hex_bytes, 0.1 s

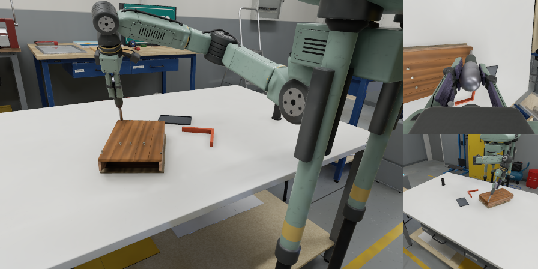R -275 253 931, -5 91 42, -8 -42 90, 33. Base. Camera 460, 2 40 92, 100 -5 0

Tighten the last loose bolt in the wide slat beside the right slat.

7F18027B5800800800E02800800800
